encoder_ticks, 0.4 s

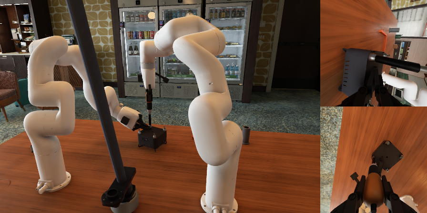R joints 66 18 -31 92 9 73 -77, 487 28 262, 1 1 -100, -93 -35 -1, 34. L joints -11 18 26 135 82 54 -57, 449 52 99, -3 -89 -46, -2 -46 89, 4. Camera -569 -264 582, 92 20 -33, 21 -98 -2
2797,2249,1699,3090,2156,2877,1171,34,1928,2257,2339,3583,2977,2657,1402,4

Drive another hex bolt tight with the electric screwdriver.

2797,2255,1700,3095,2157,2876,1170,0,1930,2261,2339,3585,2978,2651,1400,6
